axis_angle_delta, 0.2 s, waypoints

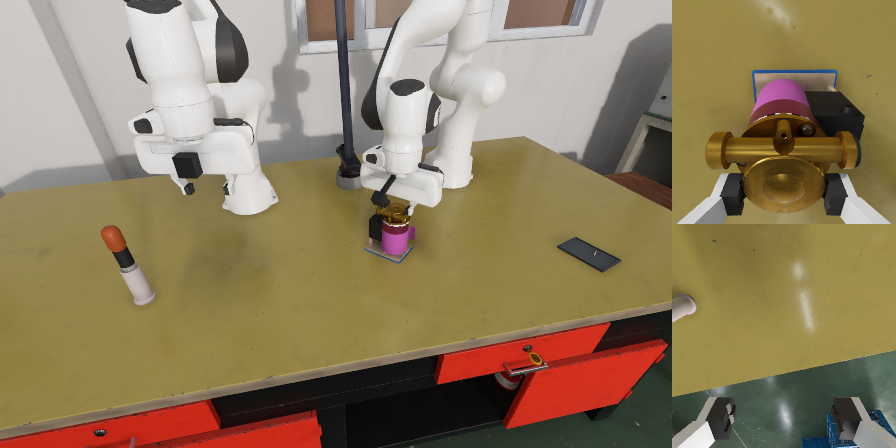R 499 -369 290, 0 0 -100, 26 96 0, 64. L 406 34 137, 0 0 -100, -73 -68 0, 49. Camera 1067 -222 563, -82 12 -56, 18 98 -4

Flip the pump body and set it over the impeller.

right position: 0.0 0.0 0.0
left position: 0.0 0.0 -0.2; rotation: -0.91 -0.05 -0.41 0.1; gripper: 4.2
